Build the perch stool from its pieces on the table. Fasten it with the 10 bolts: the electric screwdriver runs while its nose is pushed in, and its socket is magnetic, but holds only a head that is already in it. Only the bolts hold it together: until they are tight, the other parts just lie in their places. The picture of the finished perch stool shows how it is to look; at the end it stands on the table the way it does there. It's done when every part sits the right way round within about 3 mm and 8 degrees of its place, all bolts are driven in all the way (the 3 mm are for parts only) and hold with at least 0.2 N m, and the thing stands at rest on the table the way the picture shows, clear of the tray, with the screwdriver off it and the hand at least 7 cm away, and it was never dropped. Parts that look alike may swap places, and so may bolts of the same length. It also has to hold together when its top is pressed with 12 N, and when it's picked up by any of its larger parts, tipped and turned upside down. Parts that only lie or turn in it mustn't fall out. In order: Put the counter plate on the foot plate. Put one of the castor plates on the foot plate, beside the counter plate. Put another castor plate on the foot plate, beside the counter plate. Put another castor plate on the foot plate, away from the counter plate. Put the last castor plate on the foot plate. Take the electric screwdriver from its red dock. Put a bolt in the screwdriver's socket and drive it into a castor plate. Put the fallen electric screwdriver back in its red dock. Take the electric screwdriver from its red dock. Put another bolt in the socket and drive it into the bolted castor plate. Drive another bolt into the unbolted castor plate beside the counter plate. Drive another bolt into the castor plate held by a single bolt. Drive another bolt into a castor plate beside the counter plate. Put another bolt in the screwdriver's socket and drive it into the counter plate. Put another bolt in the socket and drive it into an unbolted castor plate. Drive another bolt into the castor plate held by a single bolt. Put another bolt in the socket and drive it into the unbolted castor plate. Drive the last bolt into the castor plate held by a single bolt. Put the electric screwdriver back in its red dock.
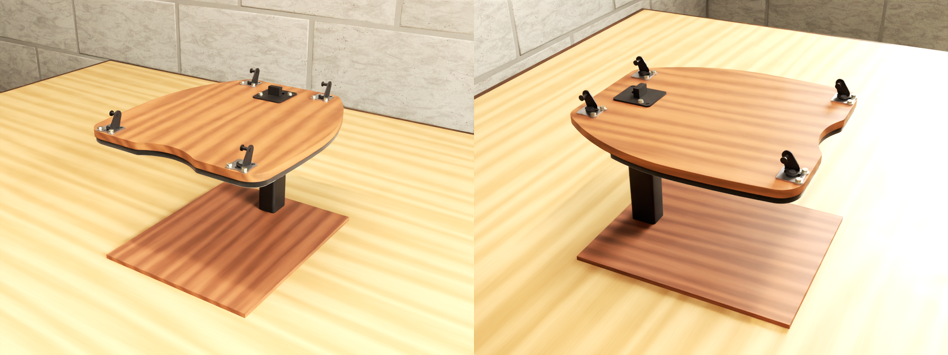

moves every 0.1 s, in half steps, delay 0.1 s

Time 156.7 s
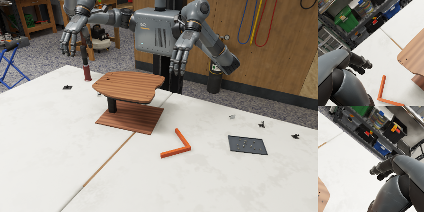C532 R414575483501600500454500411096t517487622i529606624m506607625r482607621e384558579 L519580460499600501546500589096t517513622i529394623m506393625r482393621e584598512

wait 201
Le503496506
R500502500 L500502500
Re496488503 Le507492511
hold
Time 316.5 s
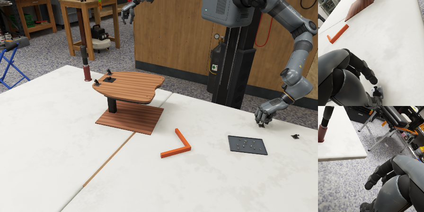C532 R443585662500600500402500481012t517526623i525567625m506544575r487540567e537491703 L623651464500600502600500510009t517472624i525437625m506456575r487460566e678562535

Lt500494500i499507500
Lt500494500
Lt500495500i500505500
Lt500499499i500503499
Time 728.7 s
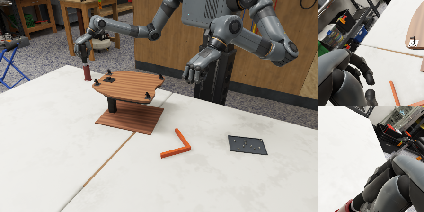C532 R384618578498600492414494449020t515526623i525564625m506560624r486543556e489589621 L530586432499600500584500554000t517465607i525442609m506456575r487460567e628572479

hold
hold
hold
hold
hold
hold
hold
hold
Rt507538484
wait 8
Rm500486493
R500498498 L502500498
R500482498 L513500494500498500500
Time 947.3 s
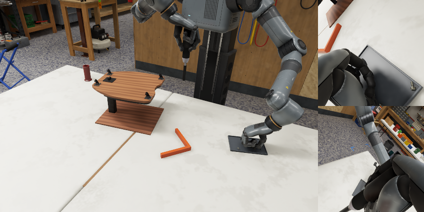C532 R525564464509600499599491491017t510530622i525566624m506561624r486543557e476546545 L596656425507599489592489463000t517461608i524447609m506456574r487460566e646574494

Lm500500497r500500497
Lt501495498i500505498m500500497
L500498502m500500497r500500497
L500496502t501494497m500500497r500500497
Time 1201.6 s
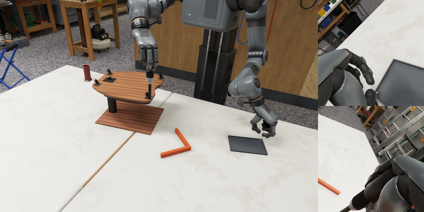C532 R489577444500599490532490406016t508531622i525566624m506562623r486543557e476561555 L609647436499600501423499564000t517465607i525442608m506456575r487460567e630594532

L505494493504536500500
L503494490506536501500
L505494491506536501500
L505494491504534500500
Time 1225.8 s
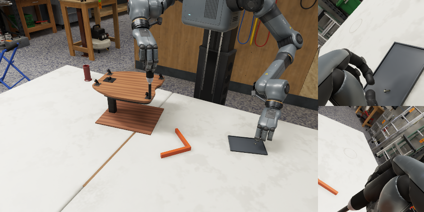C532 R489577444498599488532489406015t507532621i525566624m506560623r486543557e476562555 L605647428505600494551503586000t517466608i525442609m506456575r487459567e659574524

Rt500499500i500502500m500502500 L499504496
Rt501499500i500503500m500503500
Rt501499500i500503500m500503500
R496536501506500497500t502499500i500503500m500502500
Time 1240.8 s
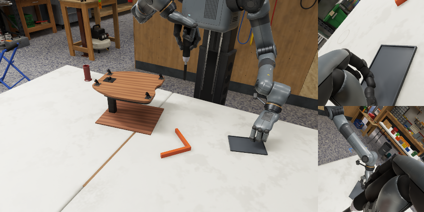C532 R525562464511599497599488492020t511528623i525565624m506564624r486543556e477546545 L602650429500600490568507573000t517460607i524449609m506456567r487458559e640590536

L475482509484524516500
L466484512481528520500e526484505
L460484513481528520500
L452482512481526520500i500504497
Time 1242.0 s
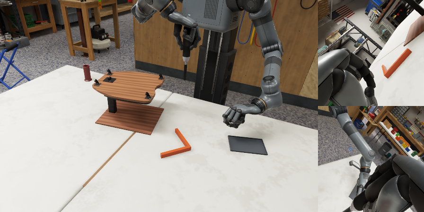C532 R525562464511599497599488492020t511528623i525565624m506564624r486543556e477546545 L569636438447578466580559510000t517460607i524449609m506456567r487458559e644588534

L455470525482528518500
L457468523482528518500
L461466523481528520500
L463464526481528520500t502498499
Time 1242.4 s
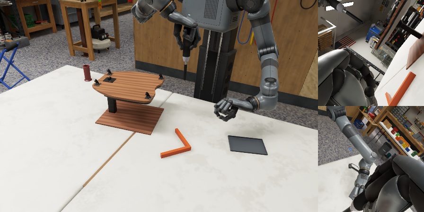C532 R525562464511599497599489492020t511528623i525565624m506564624r486543556e477546545 L559629443430564468571569484000t517460607i524449609m506456567r487458559e639591531

L464462528484528518500
L464460530482528518500
L464460530482526518500
L464460528482526518500
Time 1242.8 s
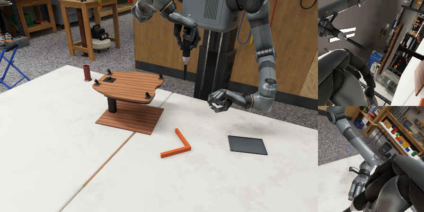C532 R525562464511599497599489492020t511529623i525565624m506564624r486543556e477546545 L551619450416549476555574461000t518460607i524449609m506456567r487458559e635592528

L467460526482528518500
L465462526483528520500
L465464524483528520500
L467468520482528518500
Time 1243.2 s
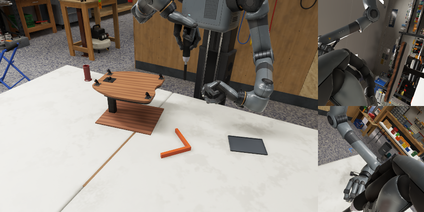C532 R525562464511599497599489492020t511529623i525565624m506564624r486543556e477546545 L543610456406534489533574441000t518460607i524449609m506456567r487458559e630594522

L470472516482526518500
L470474514482526518500
L472478513482528518500
L475484509482528518500
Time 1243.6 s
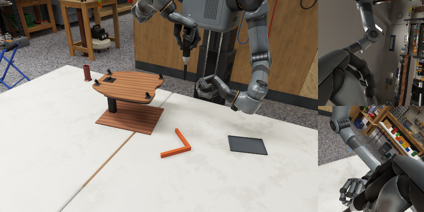C532 R525562464511599497599489492020t511529623i525565624m506564624r486543556e477546545 L536604460402520505510567426000t518460607i524449609m506456567r487458559e624594513

L475486507482526518500
L479490505484522514500
L484492502489516511500
L490494501493508505500
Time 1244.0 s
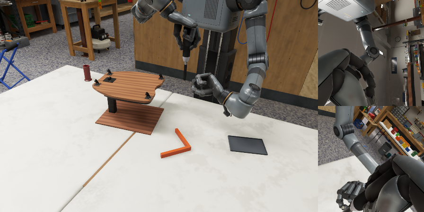C532 R525562464511599497599489492020t511529623i525565624m506564624r486543556e477546545 L532602461402510519489558419000t518460607i524449609m506456567r487458559e616593505

hold
L500500502
hold
hold
hold
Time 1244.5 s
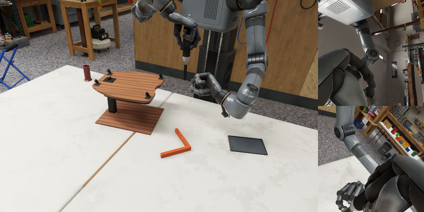C532 R525562464511599497599488492020t511529623i525565624m506564624r486543556e477546545 L531602461403509520488557418000t518460607i524449609m506456567r487458559e616593504

hold
hold
Rt508535485
hold
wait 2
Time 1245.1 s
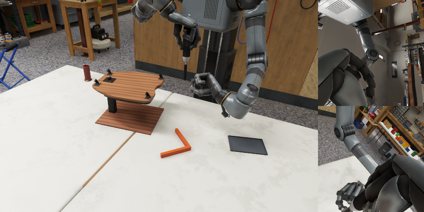C532 R525562464511599497599488492020t512528623i525565624m506564624r486543556e477546545 L531602462403510520489557418000t518460607i524449609m506456567r487458559e616593504

hold
L494498501
L486496500
Rt506536485 L480496501
L480496501
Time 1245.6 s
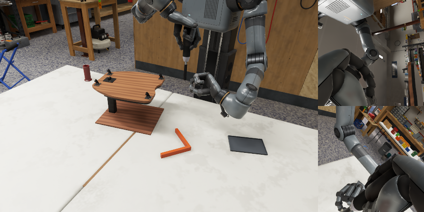C532 R525562464511599497599489492020t512528623i525565624m506564624r486543556e477546545 L529601461403509520488557418000t518460607i524449609m506456567r487458559e614593504

L484496500e497496492
Rm500482490 L488496501
L494496501
L496496501
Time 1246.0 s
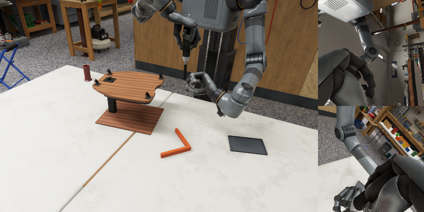C532 R525562464511599497599488492020t512528623i525565624m506564624r486543556e477546545 L526600462403509520488557418000t518460607i524449609m506456567r487458559e613593502

L498496502
L498496504
hold
L500498502
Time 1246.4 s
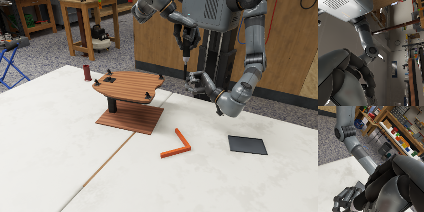C532 R525562464511599497599488492020t512529623i525565624m506564624r486543556e477546545 L525600462403510520489557418000t518460607i524449609m506456567r487458559e613593503

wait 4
Lt501498499
hold
hold
R500498500
hold
hold
R502498500
hold
R500500500
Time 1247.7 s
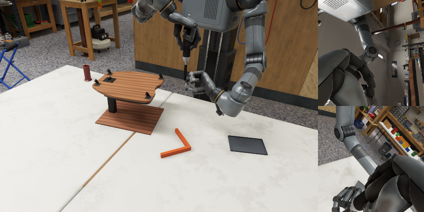C532 R525562463511599497599488492020t512529623i525565624m506564624r486543556e477546545 L525600462403510520489557418000t518461607i524449609m506456567r487458559e613593503

hold
hold
R502498502
Rt507535485
hold
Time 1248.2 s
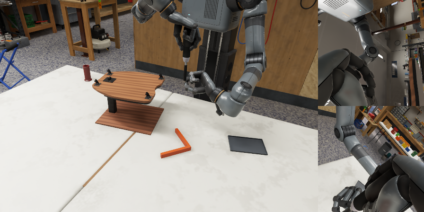C532 R525563463511599497599488492020t512529623i525565624m506564624r486543556e477546545 L525600462403510520489557418000t518461607i524449609m506456567r487458559e613593503

R500498500
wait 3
R502500502
hold
R500498500
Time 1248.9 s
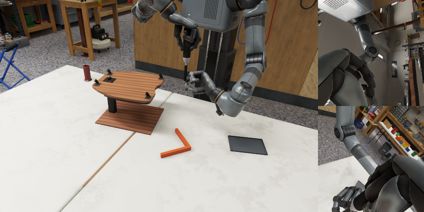C532 R525563463511599497599489492020t512528623i525565624m506564624r486543556e477546545 L525600462403510520489557418000t518461607i524449609m506456567r487458559e613593503

hold
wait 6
R500500500
hold
hold
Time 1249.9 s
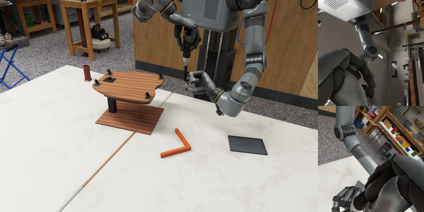C532 R525563463511599497599488492020t512528623i525565624m506564624r486543556e477546545 L525600462403510520489557418000t518461607i524449609m506456567r487458559e613593503

R502498502
hold
hold
R500500500
hold
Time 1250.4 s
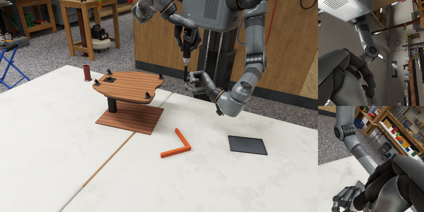C532 R525563463511599496599489492020t512528623i525565624m506564624r486543556e477546545 L525600462403510520489557418000t518461607i524449609m506456567r487458559e613593503

L500498500
hold
hold
Re531534494
R502498502
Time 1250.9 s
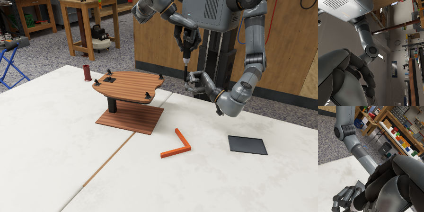C532 R525563463511599496599489492020t512529623i525565624m506564624r486543556e480549544 L525600462403509520489557418000t518461607i524449609m506456567r487458559e613593503

R504500499
R504498499
R500498502
R497498506
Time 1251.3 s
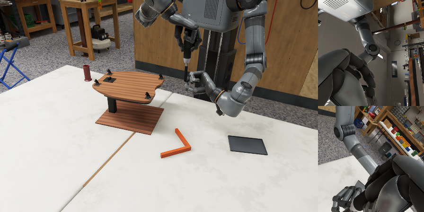C532 R526563463511599497599489492020t511528623i525565624m506564624r486543556e481550544 L525600462403509520489557418000t518461607i524449609m506456567r487458559e613593503

R495498507
R495498507
R502498502
R506498497t508535485
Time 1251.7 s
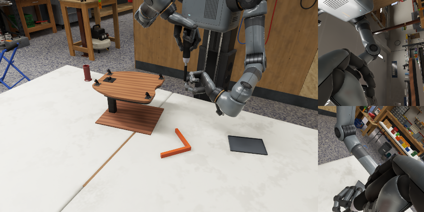C532 R525563464511599496599488492020t511529623i525565624m506564624r486543556e481551544 L525600462403510520489557418000t518461607i524449609m506456567r487458559e613593503

R509498493
hold
R498498500
R493498505
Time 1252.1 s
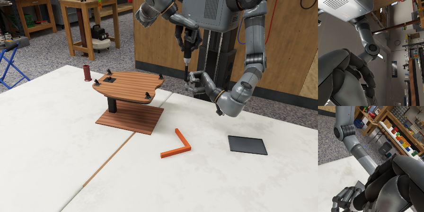C532 R526563463511599497599489492020t512528623i525565624m506564624r486543556e481550543 L525600462403509520488557418000t518461607i524449609m506456567r487458559e613593503

R491498507
R493500505
R500500500
R507498495
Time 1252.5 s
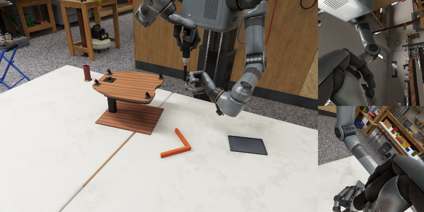C532 R525563464511599497599488492020t512528623i525565624m506564624r486543556e481551544 L525600462403510520489557418000t518461607i524449609m506456567r487458559e613593503

R509498493
hold
R500498502m500482491
R495498505t507536485
